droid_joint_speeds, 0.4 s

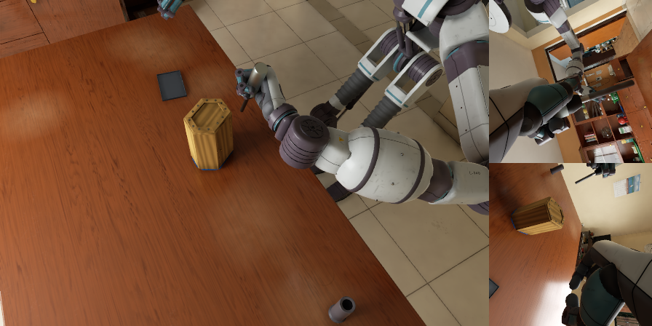R joints 97 74 -56 120 81 -52 -43, 721 -311 334, 62 -17 -76, 26 97 0, 1, tips 24 43 133, 27 74 135, 9 54 92. L joints 87 63 -51 107 -18 47 29, 715 146 424, 66 -74 -10, 71 66 -23, 0, tips 85 -117 98, 31 -42 86, 7 -42 71. Torso joints 414. Base. Camera 962 710 1008, -26 -49 -83, -89 46 1

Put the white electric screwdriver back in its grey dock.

[0.01, 0.00, 0.01, 0.00, 0.01, -0.01, 0.00, 0.99, 0.000, 0.000, 0.000, 0.000, 0.000, 0.000, 0.000, 0.000, 0.000, 0.11, 0.25, 0.04, -0.20, 0.05, 0.42, 0.06, 1.00, 0.000, 0.000, 0.000, 0.000, 0.000, 0.000, 0.000, 0.000, 0.000, -0.004, 0.000, 0.000, 0.000]
